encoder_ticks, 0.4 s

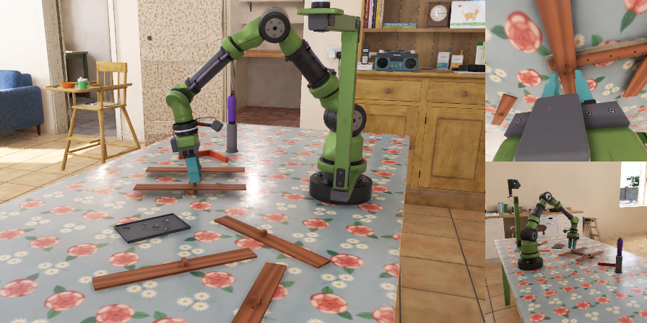R joints -39 36 -25 100 -2 68 -33, 378 134 51, -16 -6 -99, 37 -93 0, 35. Camera -163 1224 426, 33 -90 -27, -94 -35 0
1604,2458,1759,3187,2023,2817,1667,35

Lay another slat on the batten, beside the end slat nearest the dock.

1488,2363,1785,3302,2005,2743,1730,36
